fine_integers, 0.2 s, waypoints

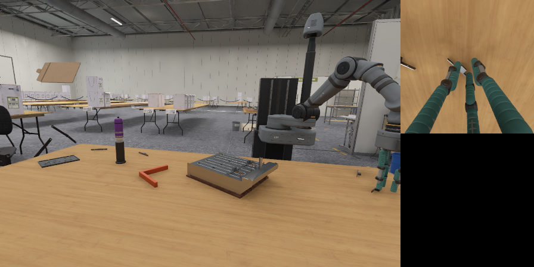R 534 288 787, 0 0 -100, 71 71 0, 29. Base. Camera 1293 -252 1086, -96 -19 -19, -19 98 2
53401,28841,78700,11994,28983,-23,2907,0,0,0

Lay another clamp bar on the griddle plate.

53290,28703,77604,11992,29054,65,2908,0,-1,0
